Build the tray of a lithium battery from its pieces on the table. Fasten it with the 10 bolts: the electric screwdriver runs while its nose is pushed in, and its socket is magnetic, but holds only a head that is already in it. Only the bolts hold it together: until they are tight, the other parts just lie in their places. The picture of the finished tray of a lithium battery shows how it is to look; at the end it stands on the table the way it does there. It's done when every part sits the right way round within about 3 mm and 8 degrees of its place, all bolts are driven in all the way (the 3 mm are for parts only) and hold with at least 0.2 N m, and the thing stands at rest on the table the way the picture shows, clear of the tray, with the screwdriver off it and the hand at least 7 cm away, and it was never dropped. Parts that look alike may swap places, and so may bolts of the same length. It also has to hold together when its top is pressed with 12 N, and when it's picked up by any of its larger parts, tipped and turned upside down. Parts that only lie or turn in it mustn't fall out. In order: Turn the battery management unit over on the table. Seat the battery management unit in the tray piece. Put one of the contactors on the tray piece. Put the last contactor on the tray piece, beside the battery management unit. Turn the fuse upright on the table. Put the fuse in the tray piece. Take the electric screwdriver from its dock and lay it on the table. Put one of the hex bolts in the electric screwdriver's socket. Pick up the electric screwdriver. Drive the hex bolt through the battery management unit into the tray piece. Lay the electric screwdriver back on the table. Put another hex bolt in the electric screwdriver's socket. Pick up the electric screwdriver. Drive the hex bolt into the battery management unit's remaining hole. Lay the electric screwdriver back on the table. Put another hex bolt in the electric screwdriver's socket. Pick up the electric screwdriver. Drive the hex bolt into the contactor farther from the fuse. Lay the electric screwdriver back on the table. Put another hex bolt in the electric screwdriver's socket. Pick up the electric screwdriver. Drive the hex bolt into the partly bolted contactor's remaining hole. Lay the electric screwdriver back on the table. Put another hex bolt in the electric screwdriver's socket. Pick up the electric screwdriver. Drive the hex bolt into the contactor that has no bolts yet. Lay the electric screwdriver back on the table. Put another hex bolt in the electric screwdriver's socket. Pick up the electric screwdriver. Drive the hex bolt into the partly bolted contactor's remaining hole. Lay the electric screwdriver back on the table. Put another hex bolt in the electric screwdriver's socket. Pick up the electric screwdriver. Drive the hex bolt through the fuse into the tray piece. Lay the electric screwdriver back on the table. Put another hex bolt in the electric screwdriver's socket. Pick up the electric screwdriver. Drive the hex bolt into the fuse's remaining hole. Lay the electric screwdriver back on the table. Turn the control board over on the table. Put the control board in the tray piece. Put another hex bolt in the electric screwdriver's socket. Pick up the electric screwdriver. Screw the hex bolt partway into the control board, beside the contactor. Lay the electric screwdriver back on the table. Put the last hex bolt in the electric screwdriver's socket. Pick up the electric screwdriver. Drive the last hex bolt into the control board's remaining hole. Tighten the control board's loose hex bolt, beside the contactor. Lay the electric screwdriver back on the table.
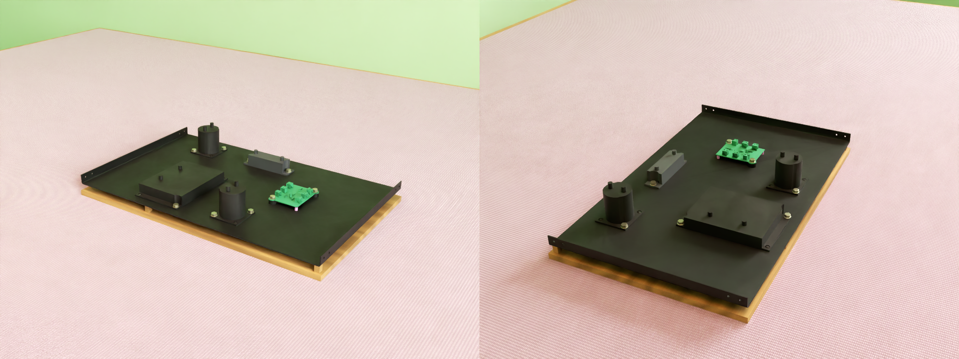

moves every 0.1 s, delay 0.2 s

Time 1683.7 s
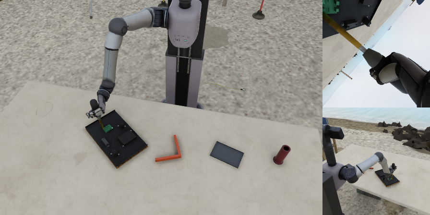C549 R410737442422519441560497420000t513534601i517538604m504534601r489539602e450661515

R519492502
R522494502
R523497503
R522498503
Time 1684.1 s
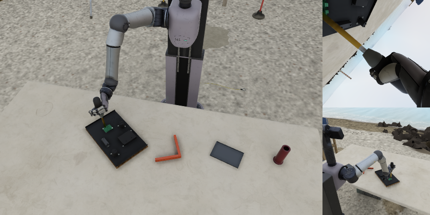C549 R416734443422518440560497420000t513534601i517538604m504534601r489539602e452658514

R519501502
R515503501
R510503501
hold
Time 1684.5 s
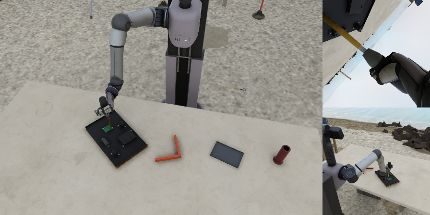C549 R422734443422518440560497420000t513534601i517538604m504534601r489539602e454656513

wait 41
Ri497474482
hold
hold
hold
hold
hold
hold
hold
hold
hold
hold
hold
hold
hold
hold
hold
hold
hold
hold
hold
hold
R501499501
R501501501
R501502501
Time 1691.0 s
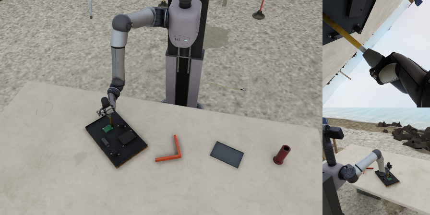C549 R423735443422518440560497420000t513534601i517538604m504534601r489539602e455657513

R501502501
R502501501
R502501501
R502501501
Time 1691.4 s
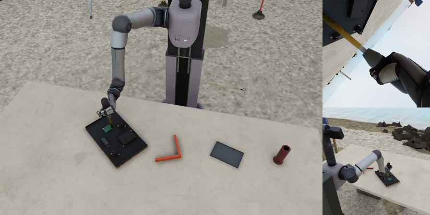C549 R423737443422518441560497420000t513534601i517538604m504534601r489539602e454658512

R502501501e497503500
hold
hold
R501498501
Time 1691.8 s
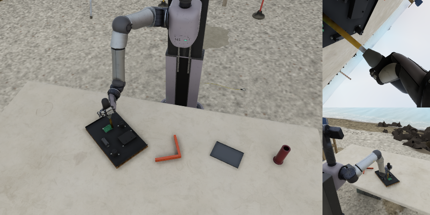C549 R424737443422518440560497420000t513534601i517538604m504534601r489539602e454659512

hold
hold
Ri497474482
hold
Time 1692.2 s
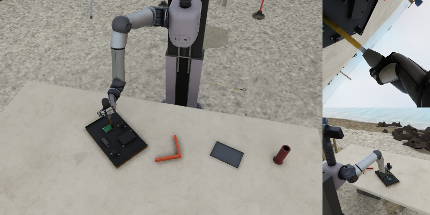C549 R423737443422519441560497420000t513534601i517538604m504534601r489539602e454659512

hold
hold
hold
hold
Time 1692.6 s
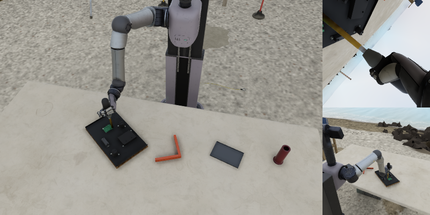C549 R423737443422519441560497420000t513534601i517538604m504534601r489539602e454659512

hold
hold
hold
hold
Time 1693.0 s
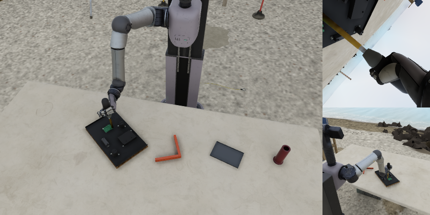C549 R423737443422518441560497420000t513534601i517538604m504534601r489539602e454659512

hold
hold
hold
hold
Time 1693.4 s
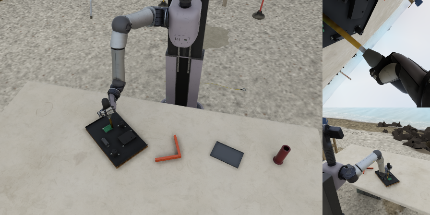C549 R423737443422518441560497420000t513534601i517538604m504534601r489539602e454659512

hold
R501497501
R501495501
R501493500
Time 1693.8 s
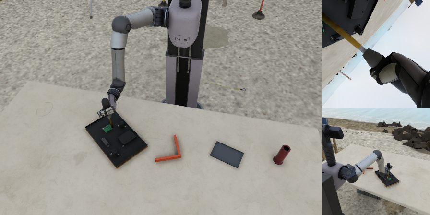C549 R423737443422518441560497420000t513534601i517538604m504534601r489539602e454659512

hold
R502495500
hold
hold
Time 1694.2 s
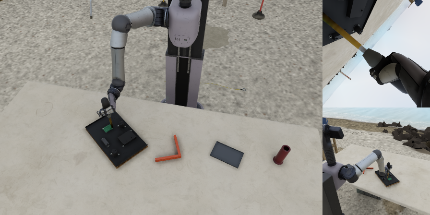C549 R423736443422518441560497420000t513534601i517538604m504534601r489539602e454658512

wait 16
R501499501
R501500501
R501501502
R501501502
hold
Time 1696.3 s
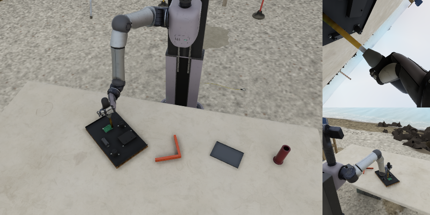C549 R423736443422518441560497420000t513534601i517538604m504534601r489539602e454658512

R501500501
R501501501
R501501501
hold
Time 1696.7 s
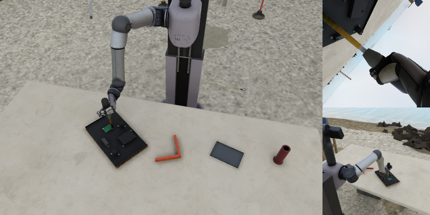C549 R423737443422518440560497420000t513534601i517538604m504534601r489539602e454659512

hold
R501498501
hold
hold
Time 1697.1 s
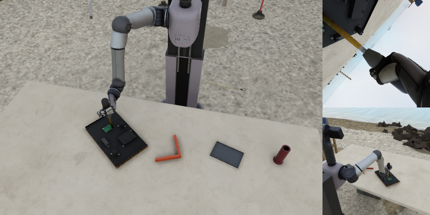C549 R423737443422519440560497420000t513534601i517538604m504534601r489539602e454659512

hold
hold
hold
hold
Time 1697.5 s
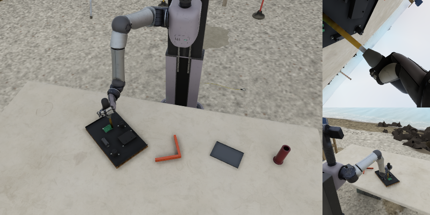C549 R423737443422519441560497420000t513534601i517538604m504534601r489539602e454659512

hold
hold
hold
hold
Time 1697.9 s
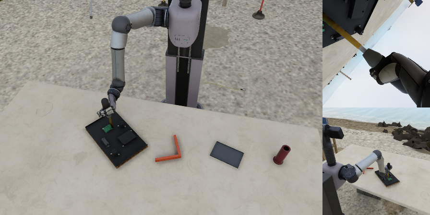C549 R423737443422519441560497420000t513534601i517538604m504534601r489539602e454659512

hold
hold
hold
hold
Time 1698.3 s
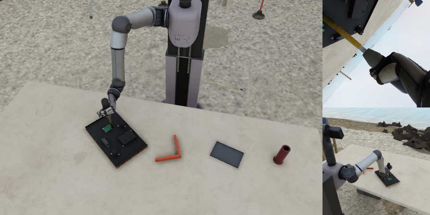C549 R423737443422519441560497420000t513534601i517538604m504534601r489539602e454659512

hold
hold
hold
hold
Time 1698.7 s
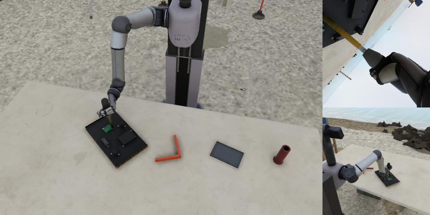C549 R423737443422518441560497420000t513534601i517538604m504534601r489539602e454659512

R501497501
R501495501
hold
hold
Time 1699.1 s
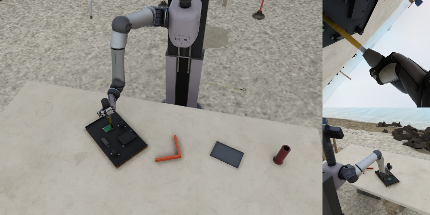C549 R423737443422518441560497420000t513534601i517538604m504534601r489539602e454658512

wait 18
R502498500
R502499500
hold
R502500500
hold
